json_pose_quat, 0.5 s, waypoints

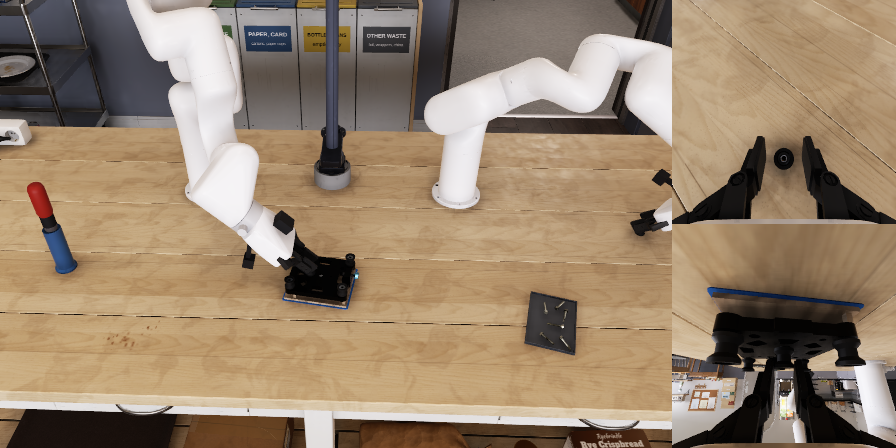R 405 -40 70, 0 71 -71, -100 0 0, 21. L 209 764 41, -50 -50 -71, -71 71 0, 40. Camera 1351 71 936, -78 -4 -63, -4 100 -1
{"right": {"position": [0.405, -0.040, 0.070], "rotation": [0.271, -0.652, 0.654, 0.271], "gripper": 0.021}, "left": {"position": [0.209, 0.764, 0.041], "rotation": [0.354, 0.353, -0.854, 0.144], "gripper": 0.040}}

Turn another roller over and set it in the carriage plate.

{"right": {"position": [0.404, -0.040, 0.070], "rotation": [0.270, -0.652, 0.655, 0.271], "gripper": 0.036}, "left": {"gripper": 0.010}}
